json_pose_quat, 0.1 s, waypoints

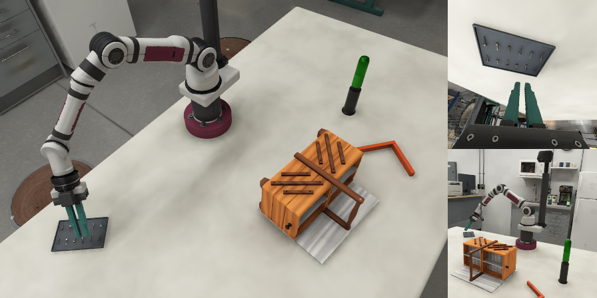R 40 -561 62, 43 -36 -83, 62 79 -3, 10. Camera 645 -603 921, -44 45 -78, 77 64 -6
{"arm": {"position": [0.040, -0.561, 0.062], "rotation": [0.274, 0.308, 0.905, -0.107], "gripper": 0.010}}

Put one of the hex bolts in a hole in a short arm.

{"arm": {"position": [0.018, -0.564, 0.040], "rotation": [0.269, 0.345, 0.892, -0.109]}}
